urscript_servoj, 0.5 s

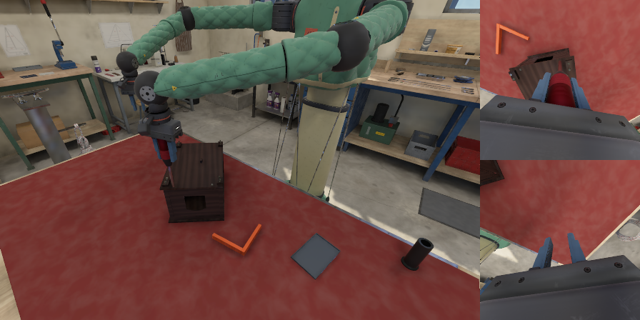R joints 90 65 -108 86 -89 72 -24, 800 -586 1042, 0 0 -100, 70 -71 0, 30. L joints 85 6 -99 54 91 -79 68, 978 -86 1061, 0 0 -100, 34 -94 0, 37. Torso joints 871. Base. Camera 1266 454 1434, -63 -53 -56, -65 76 1
servoj([1.5727, 1.1342, -1.8795, 1.5062, -1.5565, 1.2586, -0.4124]) # right
rq_move(185) # right
servoj([1.4865, 0.1003, -1.7301, 0.9366, 1.5951, -1.3787, 1.1907]) # left
rq_move(170) # left
set_torso([0.871])
set_base([0.000, 0.000, 0.0000])

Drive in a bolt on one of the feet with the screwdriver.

servoj([1.5726, 1.1341, -1.8792, 1.5055, -1.5551, 1.2588, -0.4134]) # right
servoj([1.4827, 0.1009, -1.7315, 0.9373, 1.5922, -1.3718, 1.1919]) # left
rq_move(255) # left
set_base([0.000, 0.000, -0.0001])
